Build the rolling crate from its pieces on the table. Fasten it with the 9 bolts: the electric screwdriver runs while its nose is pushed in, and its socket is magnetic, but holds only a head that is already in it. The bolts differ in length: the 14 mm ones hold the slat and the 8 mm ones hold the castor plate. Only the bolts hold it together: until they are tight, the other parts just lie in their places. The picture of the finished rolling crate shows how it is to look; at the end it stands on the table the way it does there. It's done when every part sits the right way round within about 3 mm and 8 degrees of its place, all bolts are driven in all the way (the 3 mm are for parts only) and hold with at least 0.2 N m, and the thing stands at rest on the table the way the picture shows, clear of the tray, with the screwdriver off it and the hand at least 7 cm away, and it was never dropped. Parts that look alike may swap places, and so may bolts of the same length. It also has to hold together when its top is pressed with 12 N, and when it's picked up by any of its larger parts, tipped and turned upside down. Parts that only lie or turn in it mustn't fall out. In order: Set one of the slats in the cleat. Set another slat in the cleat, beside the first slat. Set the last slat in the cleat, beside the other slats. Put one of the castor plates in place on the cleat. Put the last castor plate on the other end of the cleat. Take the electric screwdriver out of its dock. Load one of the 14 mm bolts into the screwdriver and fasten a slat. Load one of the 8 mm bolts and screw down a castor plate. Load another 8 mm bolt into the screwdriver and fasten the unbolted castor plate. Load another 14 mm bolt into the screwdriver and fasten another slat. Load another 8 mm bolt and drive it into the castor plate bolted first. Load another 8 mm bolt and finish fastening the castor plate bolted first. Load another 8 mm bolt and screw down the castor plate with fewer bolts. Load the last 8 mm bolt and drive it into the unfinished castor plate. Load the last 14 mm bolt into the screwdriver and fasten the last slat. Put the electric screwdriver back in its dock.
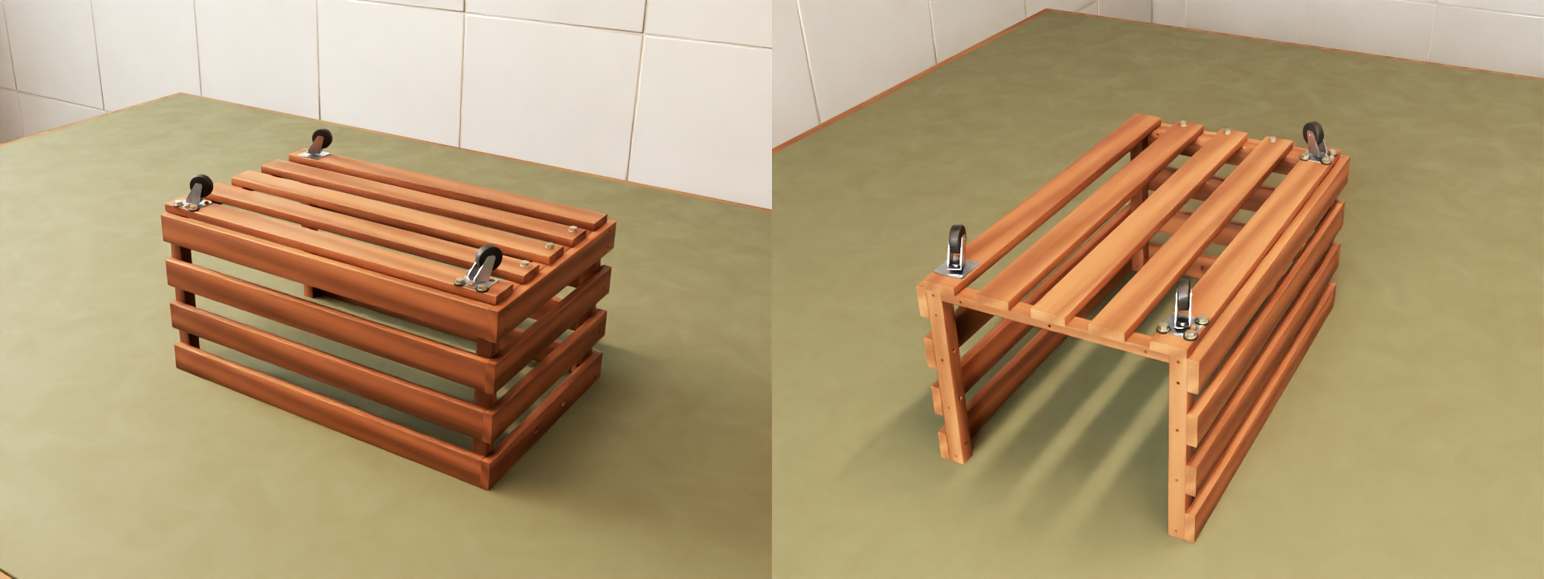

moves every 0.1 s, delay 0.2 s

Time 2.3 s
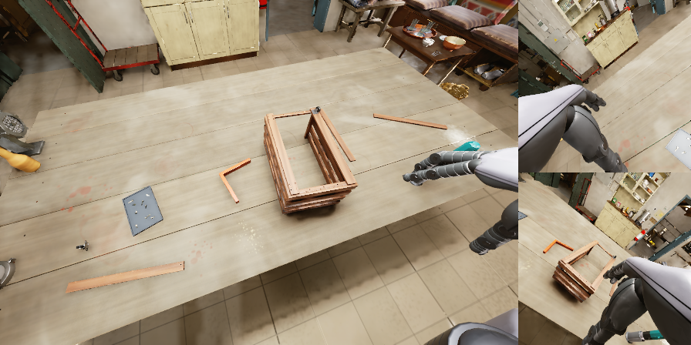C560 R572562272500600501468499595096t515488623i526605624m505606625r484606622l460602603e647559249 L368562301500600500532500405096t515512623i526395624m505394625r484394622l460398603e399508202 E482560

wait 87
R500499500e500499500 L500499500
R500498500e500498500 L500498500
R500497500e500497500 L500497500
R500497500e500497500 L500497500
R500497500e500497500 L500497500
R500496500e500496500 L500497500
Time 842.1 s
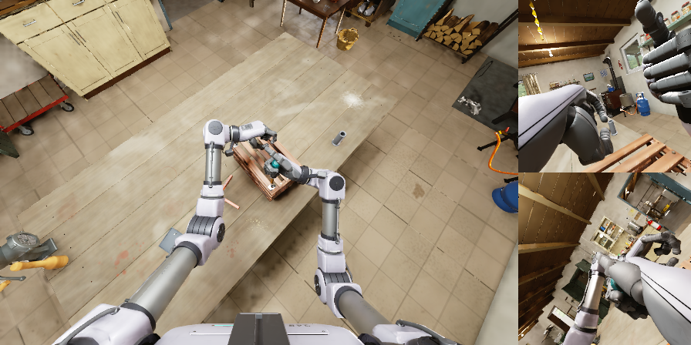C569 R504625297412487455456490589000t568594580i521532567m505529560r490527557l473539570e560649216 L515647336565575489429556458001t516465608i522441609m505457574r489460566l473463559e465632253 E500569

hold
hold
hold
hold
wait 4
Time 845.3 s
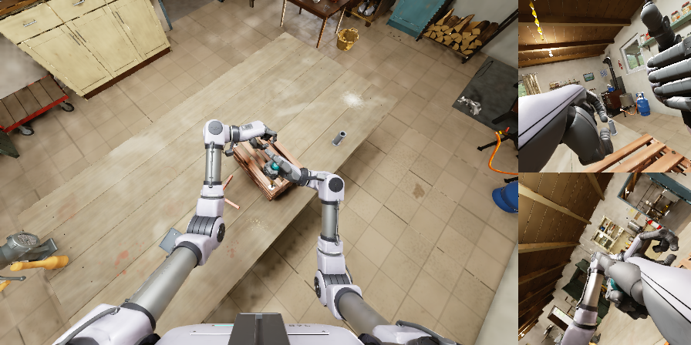C569 R504627296412487455456490589000t568594580i521532567m505529560r490527557l473539570e560649214 L515647336565575489429556458001t516465608i522441609m505457574r489460566l473463559e465632253 E500569

hold
R500501500
hold
R500499500
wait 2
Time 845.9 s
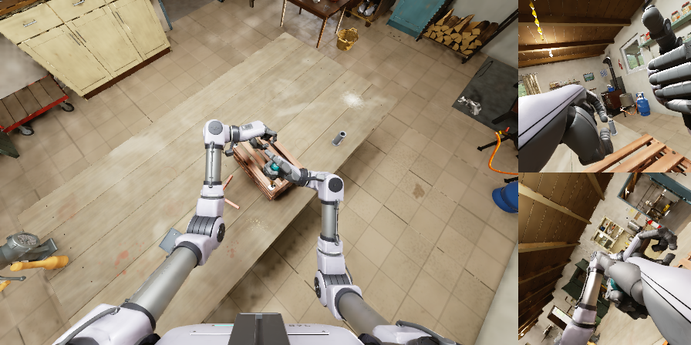C569 R504628296412488455456490589000t568594580i521532567m505529560r490527557l473539570e560649214 L515647336565575489429556458001t516465608i522441609m505457574r489460566l473463559e465632253 E500569

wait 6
R499500501
hold
hold
R500500499
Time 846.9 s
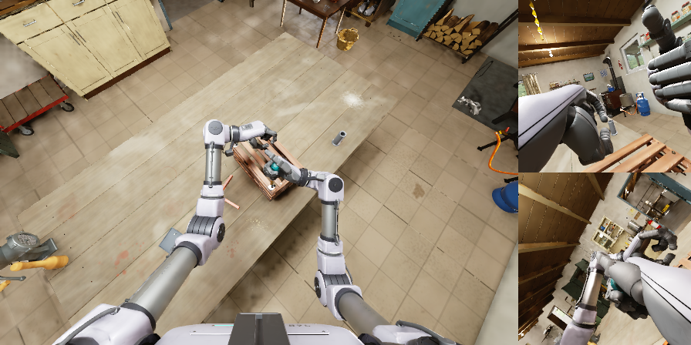C569 R504628296412487455456490589000t568594580i521532567m505529560r490527557l473539570e560649214 L515647336565575489429556458001t516465608i522441609m505457574r489460566l473463559e465632253 E500569

hold
R501501499
hold
R501500501
hold
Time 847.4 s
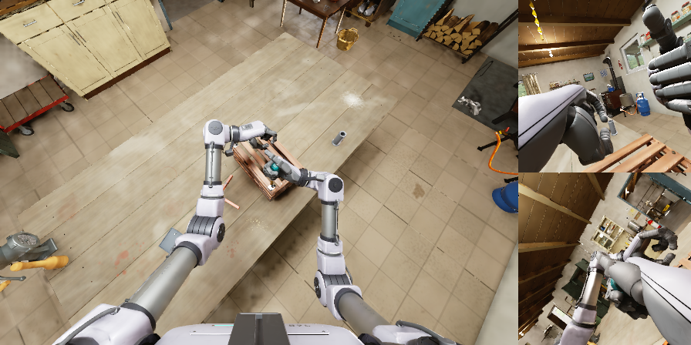C569 R504628296412488455456490589000t568594580i521532567m505529560r490527557l473539570e560649214 L515647336565575489429556458001t516465608i522441609m505457574r489460566l473463559e465632253 E500569

R500500502
R500499501
R500499499
hold
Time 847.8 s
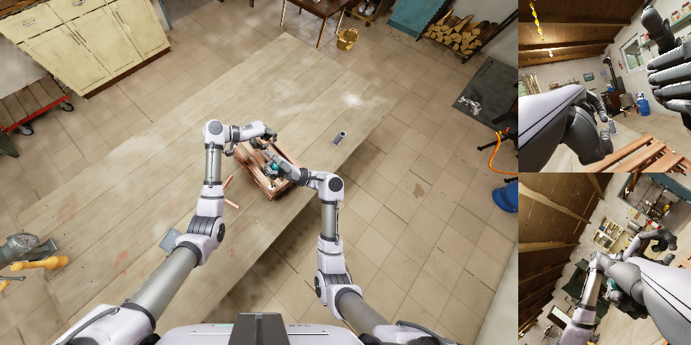C569 R504628296412488455456490589000t568594580i521532567m505529560r490527557l473539570e560649215 L515647336565575489429556458001t516465608i522441609m505457574r489460566l473463559e465632253 E500569

hold
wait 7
R499501500 L498501499i500501500
R499503500 L493504496501501502500
R500505500 L486509491502501504500
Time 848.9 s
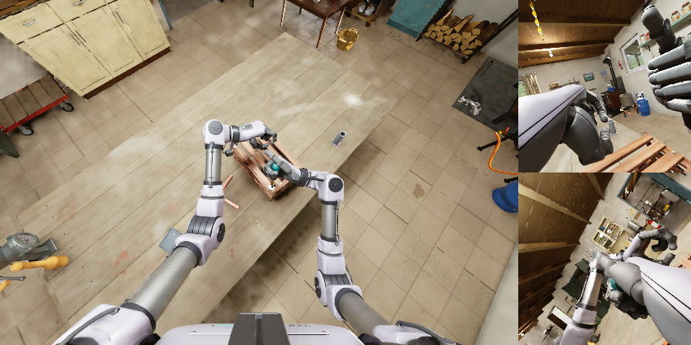C569 R504628296412487455456490589000t568594580i521532567m505529560r490527557l473539570e560649214 L515647336565575489429556458001t516465608i522441609m505457574r489460566l473463559e465632253 E500569

R500507500 L479514485503502506500
R500507500 L472518480503503507500
L465520476503504509500
L461522474504505510500
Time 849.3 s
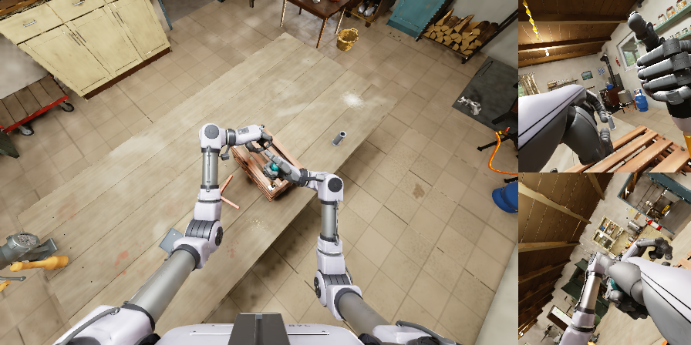C569 R504629296411488455456490589000t568594580i521532567m505529560r490527557l473539570e559649214 L510651332561579490425554461001t516465608i522442609m505457574r489460566l473463559e462635250 E500569

L461523473504506510500
L462523473503506509500
L462523473503507509500
L463522472502507509500
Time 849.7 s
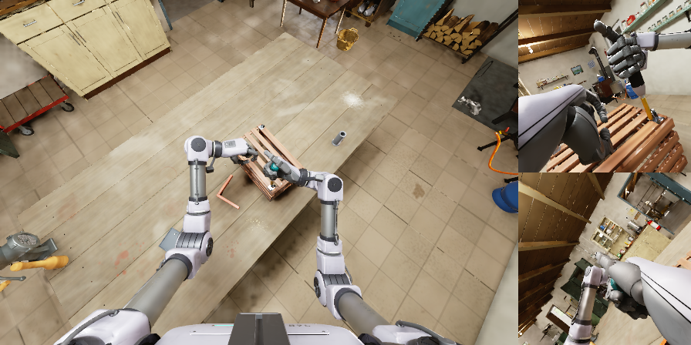C569 R504629296411489455456490589000t568594580i521532567m505529560r490527557l473539570e559649214 L493660321549587492416545469001t516465608i522442609m505457574r489460566l473463559e454641241 E500569

L463521472502507509500
L463521472502508508500
L461522471502509509500
L462521472501508508500
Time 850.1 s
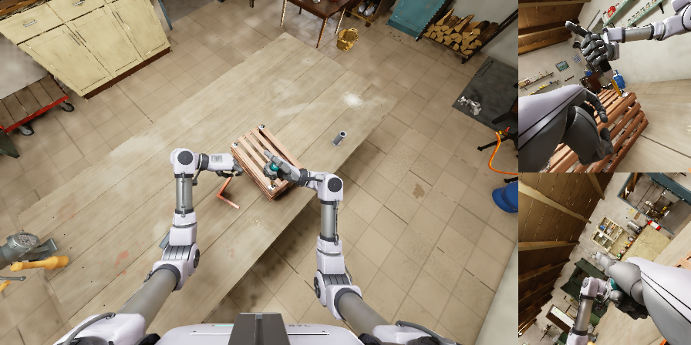C569 R504629296411489455456490589000t568594580i521532567m505529560r490527557l473539570e559649214 L477669309537593491408534479001t516465608i522442609m505457574r489460566l473463559e443645233 E500569

L463520471501509508500
L463519470501509507500
L465520471500509507500
L465521471500510507500
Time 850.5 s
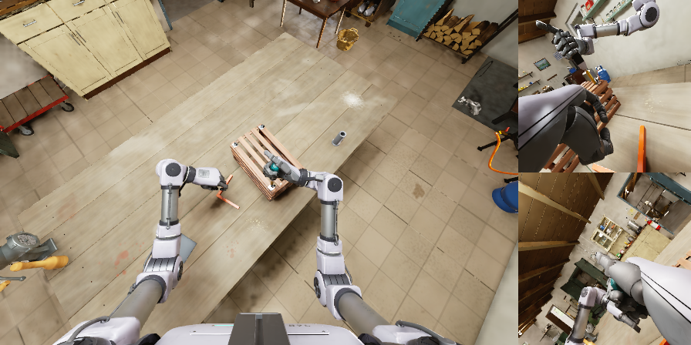C569 R504629296411489455456490589000t568594580i521532567m505529560r490527557l473539570e559649214 L460679297523597490403523493001t516465608i522442609m505457574r489460566l473463559e431646223 E500569

L465520470500511507500
L463520469499511506500
L463521469499511506500
L464520470499511506500
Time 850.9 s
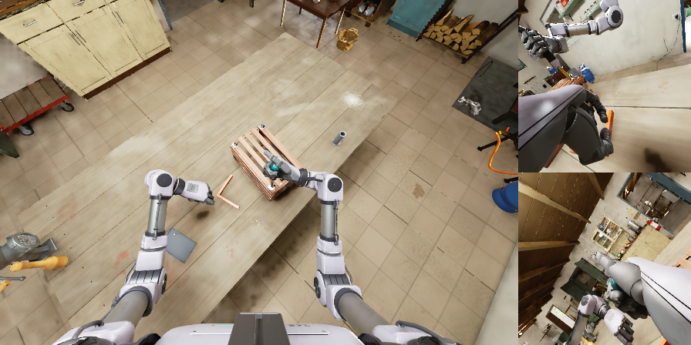C569 R504629296411489455456490589000t568594580i521532567m505529560r490527557l473539570e559649214 L444687284512599488401513507001t516465608i522442609m505457574r489460566l473463559e421645215 E500569

L464521469499511506500
L463521469498512505500
L464520469497513504500
L465518470497513504500
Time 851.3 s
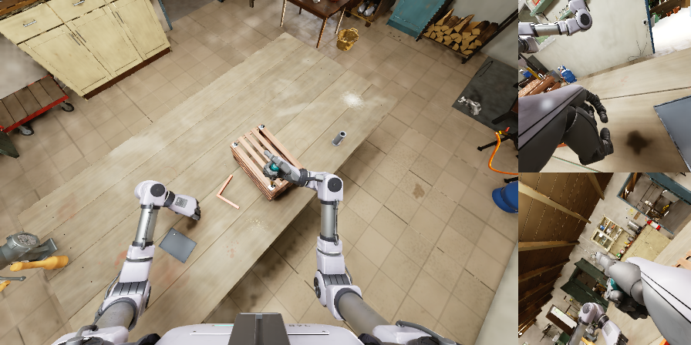C569 R504629296411489455456490589000t568594580i521532567m505529560r490527557l473539570e559649214 L428696270502599486403505523001t516465608i522442609m505457574r489460566l473463559e412642207 E500569

L468516475498511504500
L475515481498509503500
L483513489498507502500
L492510497499504502500
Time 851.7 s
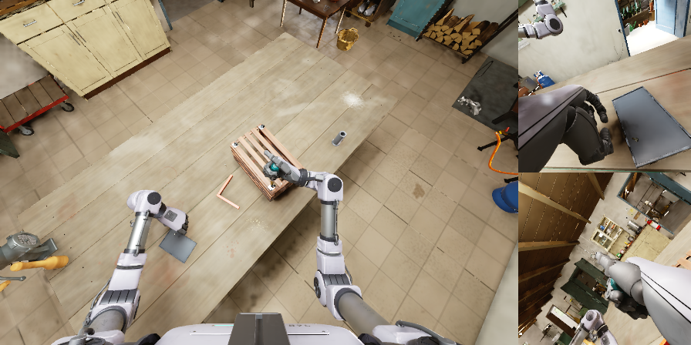C569 R504629296411489455456490589000t568594580i521532567m505529560r490527557l473539570e559649214 L413704258494598483408501540001t516465608i522442609m505457574r489460566l473463559e407640203 E500569

L498506502500502501500
L501503503
hold
hold
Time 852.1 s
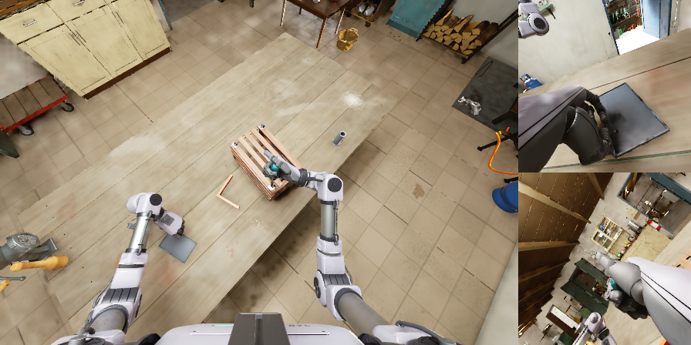C569 R504629296411489455456490589000t568594580i521532567m505529560r490527557l473539570e559649214 L408709255491598482412500547001t516465608i522442609m505457574r489460566l473463559e409640204 E500569

hold
hold
hold
hold
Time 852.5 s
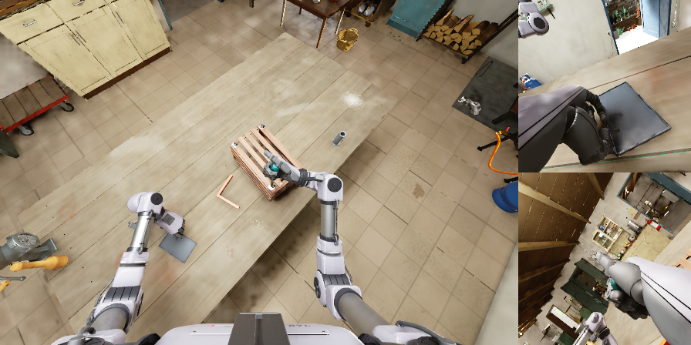C569 R504629296411488455456490589000t568594580i521532567m505529560r490527557l473539570e559649214 L408709256490598482412500547001t516465608i522442609m505457574r489460566l473463559e409641205 E500569

hold
hold
hold
hold
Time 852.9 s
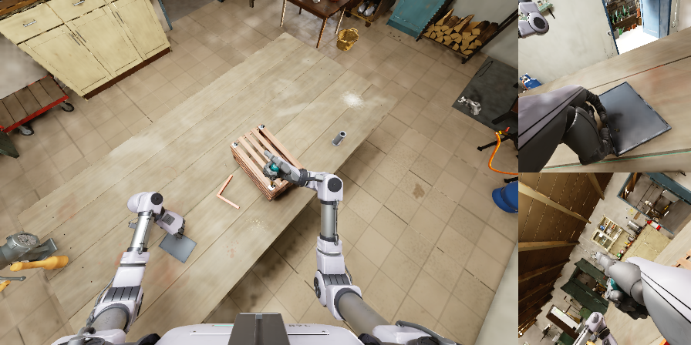C569 R504629296411488455456490589000t568594580i521532567m505529560r490527557l473539570e559649214 L408709256490598482412500547001t516465608i522442609m505457574r489460566l473463559e409641205 E500569

hold
hold
hold
hold
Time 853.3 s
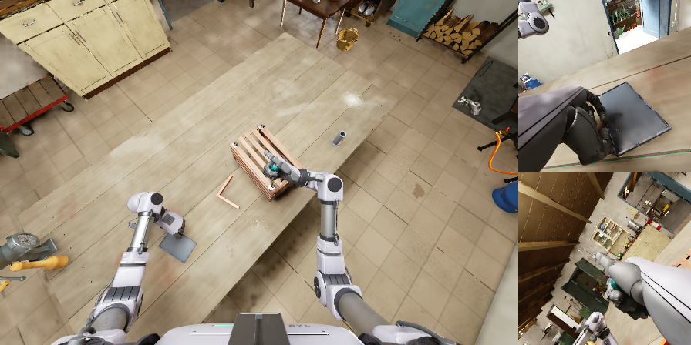C569 R504629296412488455456490589000t568594580i521532566m505529560r490527556l473538570e559649214 L408709256490598482412500547001t516465608i522442609m505457574r489460566l473463559e409641205 E500569

R501503500r500502495
R501504500
hold
hold
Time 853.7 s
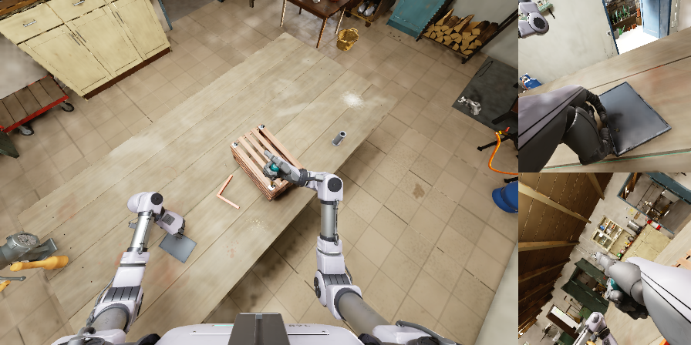C569 R504629296411488455456490589000t568594580i521532567m505529560r490527557l473538570e560649214 L408709256490598482412500547001t516465608i522442609m505457574r489460566l473463559e409641205 E500569

hold
hold
hold
hold
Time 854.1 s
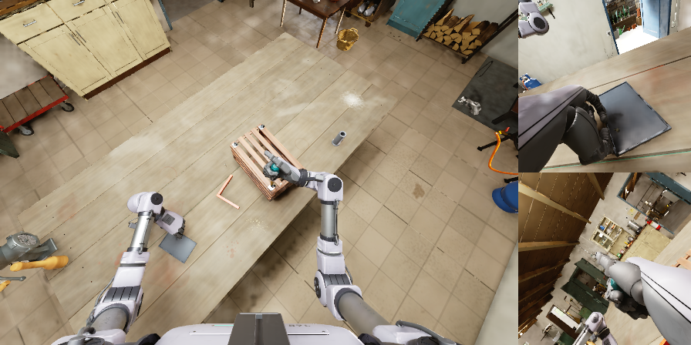C569 R504630296411488455456490589000t568594580i521532567m505529560r490527557l473538570e560649214 L408709256490598482412500547001t516465608i522442609m505457574r489460566l473463559e409641205 E500569

hold
hold
hold
hold
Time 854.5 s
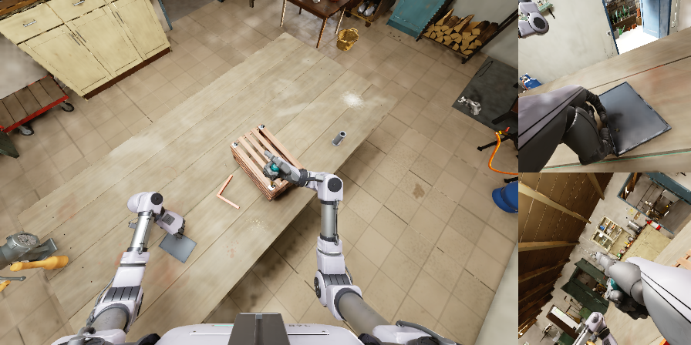C569 R504630296411488455456490589000t568594580i521532567m505529560r490527557l473538570e560649214 L408709256490598482412500547001t516465608i522442609m505457574r489460566l473463559e409641205 E500569

hold
hold
hold
hold
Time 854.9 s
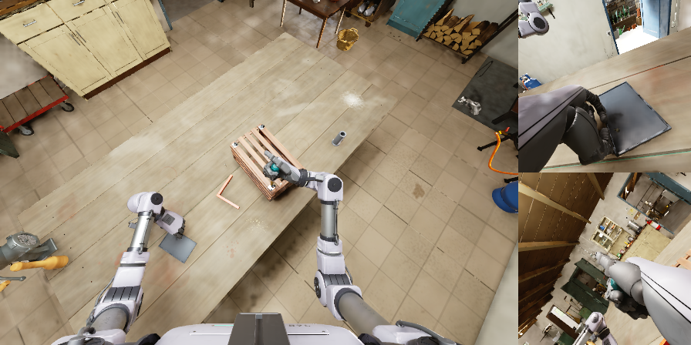C569 R504630296411488455456490589000t568594580i521532567m505529560r490527557l473538570e560649214 L408709256490598482412500547001t516465608i522442609m505457574r489460566l473463559e409641205 E500569

hold
R500500500
R500497500
R501498500
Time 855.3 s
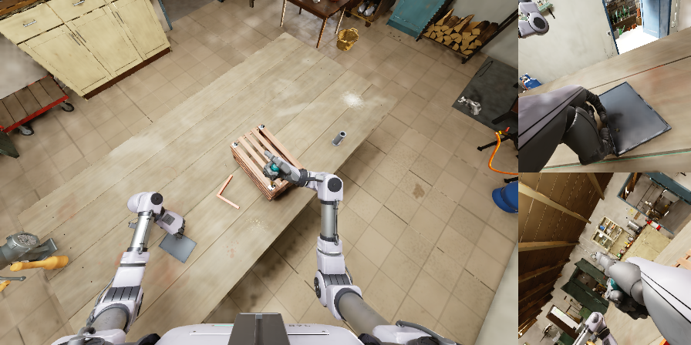C569 R504630296411488455456490589000t568594580i521532567m505529560r490527557l473538570e560649214 L408709256490598482412500547001t516465608i522442609m505457574r489460566l473463559e409641205 E500569

hold
hold
hold
hold
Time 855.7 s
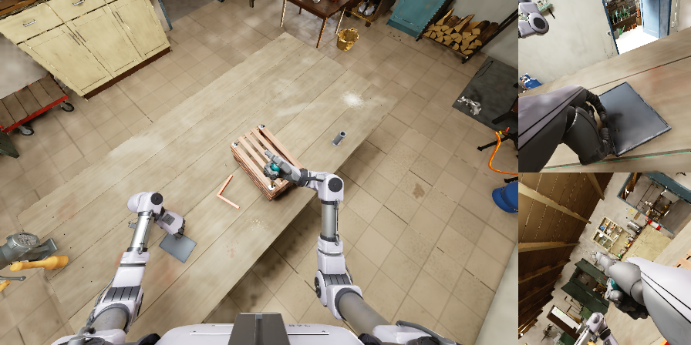C569 R504629296411488455456490589000t568594580i521532567m505529560r490527557l473538570e560649214 L408709256490598482412500547001t516465608i522442609m505457574r489460566l473463559e409641205 E500569

hold
hold
hold
hold
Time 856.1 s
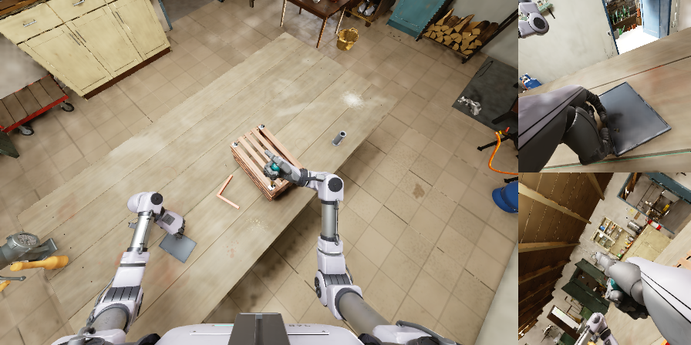C569 R504629296412488455456490589000t568594580i521532567m505529560r490527557l473538570e560649214 L408709256490598482412500547001t516465608i522442609m505457574r489460566l473463559e409641205 E500569

R502499502499500501500
R506498504497500504500
R511498507495500507500
R514498510494500508500
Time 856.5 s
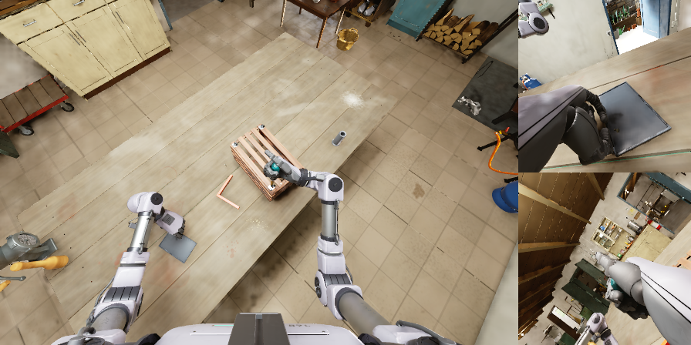C569 R504629296412487455456490589000t568594580i521532567m505529560r490527557l473538570e560649215 L408709256490598482412500547001t516465608i522442609m505457574r489460566l473463559e409641205 E500569

R515499511493500509500
R515500511493501510500 L500500500
R515500511493501510500
R516501511493500510500
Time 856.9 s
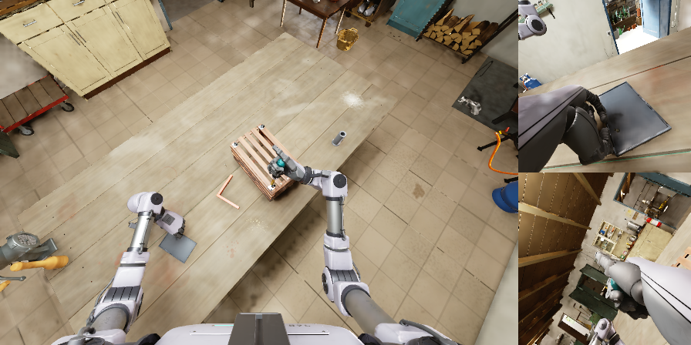C569 R510627300414473456457493590000t568594580i521532567m505529560r490527557l473538570e566649217 L408709256490598482412500547001t516465608i522442609m505457574r489460566l473463559e409641205 E500569

R515501511493500510500
R515501511493500510500
R510500507495500507500
R505498503
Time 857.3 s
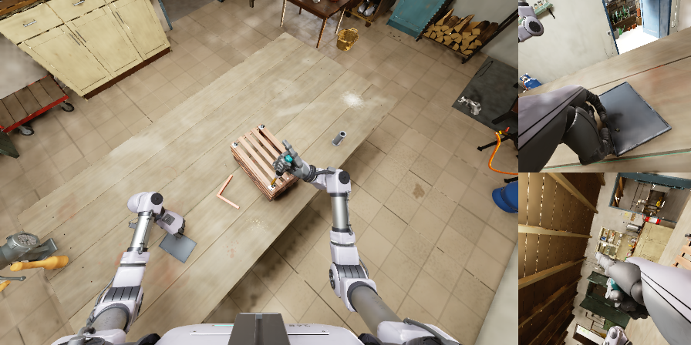C569 R517626305419458460458496591000t568594580i521532567m505529560r490527557l473538570e572648220 L408709256490598482412500547001t516465608i522442609m505457574r489460566l473463559e409641205 E500569

R501496502
R501495503
R501495504
R503493504
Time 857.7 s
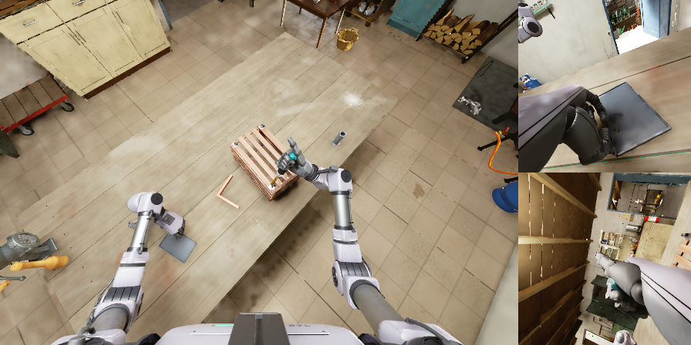C569 R520626307422451462458497591000t568594580i521532567m505529560r490527557l473539570e573647221 L408709256490598482412500547001t516465608i522442609m505457574r489460566l473463559e409641205 E500569

R502494504
hold
hold
hold
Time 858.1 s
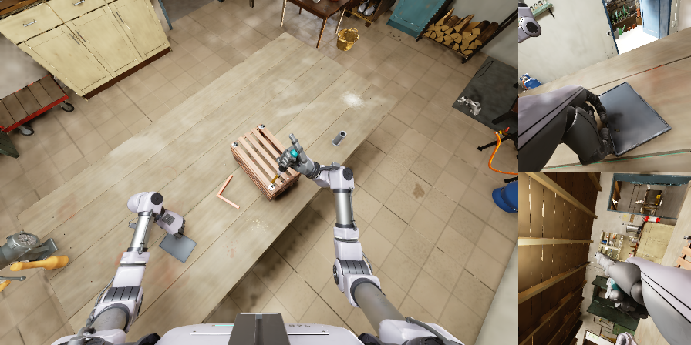C569 R521623309422451462458497591000t568594580i521532567m505529560r490527557l473539570e574647223 L408709256490598482412500547001t516465608i522442609m505457574r489460566l473463559e409641205 E500569

hold
R500499500500500500500
hold
hold
hold
R500500500
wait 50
L499501499500502500500
L498502498500505500500
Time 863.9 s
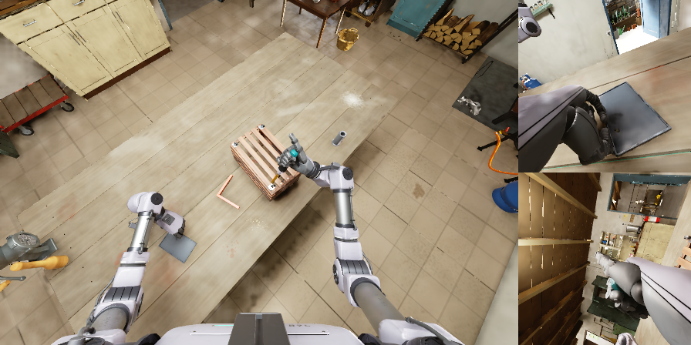C569 R520623309422450462458497591000t568594580i521532567m505529560r490527557l473539570e574647223 L408709256490598482412500547001t516465608i522442609m505457574r489460566l473463559e409641205 E500569

L498504497500507500500
L498504497500507500500
L498504497500507500500
L498504497500507500500
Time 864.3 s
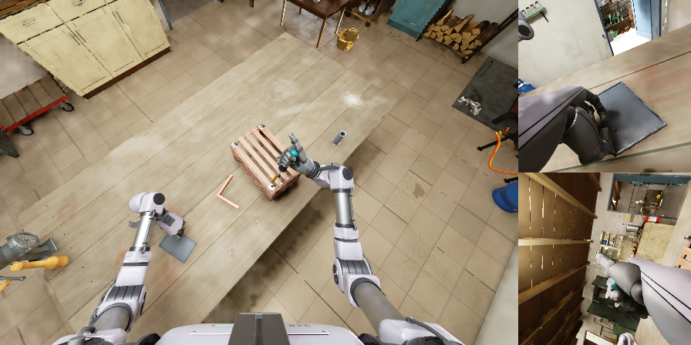C569 R520623309422450462458497591000t568594580i521532567m505529560r490527557l473539570e574647223 L407710255489598483415500553001t516465608i522442609m505457574r489460566l473463559e411641205 E500569

L499505497500507501500
L499505498500505501500
L499505499500503500500
L499505500500502500500
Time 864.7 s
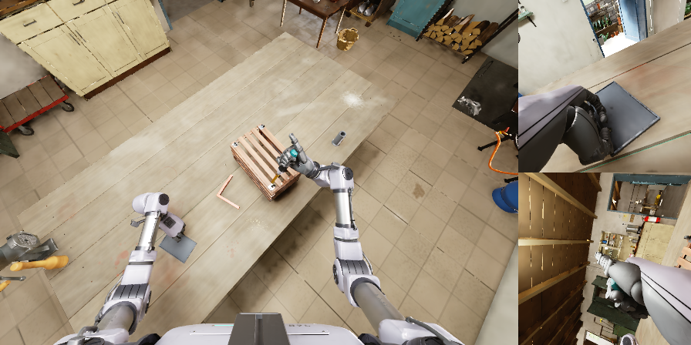C569 R521623309422450462458497591000t568594580i521532567m505529560r490527557l473539570e574647223 L406712253487598484421500561001t516465608i522442609m505457574r489460566l473463559e413643206 E500569

L499504500
L499503501500501500500
hold
hold
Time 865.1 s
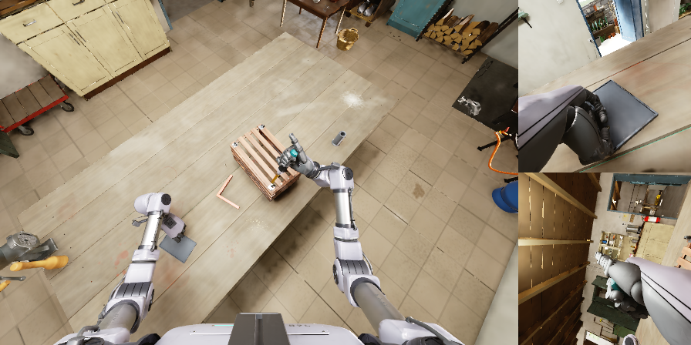C569 R521623309422450462458497591000t568594580i521532567m505529560r490527557l473539570e574647223 L406714253487598484423500563001t516465608i522442609m505457574r489460566l473463559e415643207 E500569

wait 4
L501501500
L501502499
hold
Li500500501
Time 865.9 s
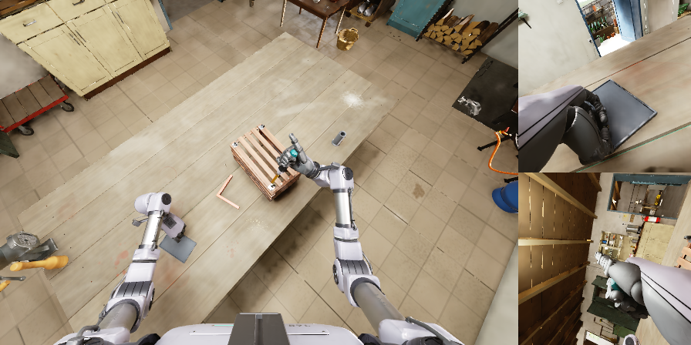C569 R520623309422450462458497591000t568594580i521532567m505529560r490527557l473539570e574647223 L406714253487598484423500564001t516465608i522442609m505457574r489460566l473463559e415643207 E500569

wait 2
Lt500498501i500503500
Lt500496501i500505500
Li500505500
Lt499496500i499505500
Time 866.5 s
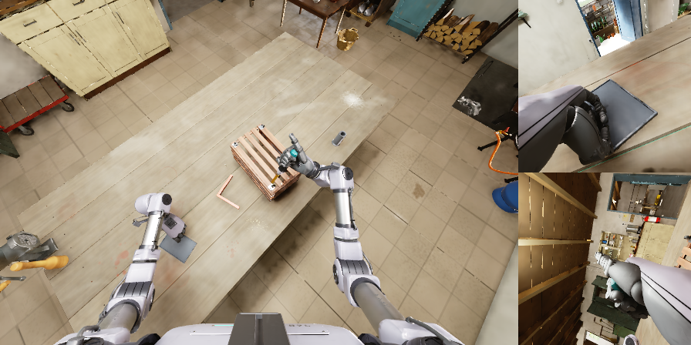C569 R520623309422450462458497591000t568594580i521532567m505529560r490527557l473539570e574647223 L406714253487598484423500564000t516464608i522444610m505457574r489460566l473463559e415643207 E500569

Lt499497500
Lt500497500
Lt500501500
Lt500499499i500503498m500500499r500500499l500500499
